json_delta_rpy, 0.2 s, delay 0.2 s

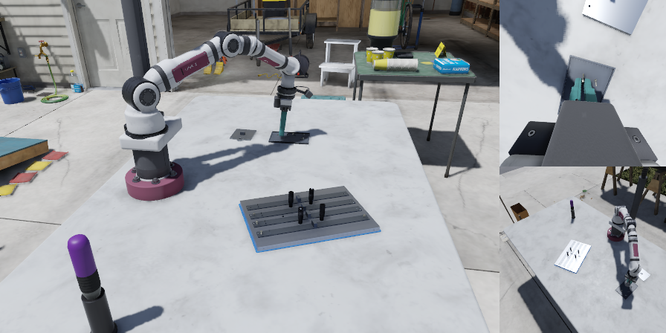R 332 407 789, -10 -2 -99, -18 98 -1, 6. Camera 501 -946 1355, -19 87 -46, 98 20 -3

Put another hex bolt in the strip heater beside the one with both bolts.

{"arm": {"position": {"x": 35.0, "y": -25.1, "z": 8.0}, "rotation": {"roll": -1.4, "pitch": -6.2, "yaw": -6.2}, "grip": 0.00}}
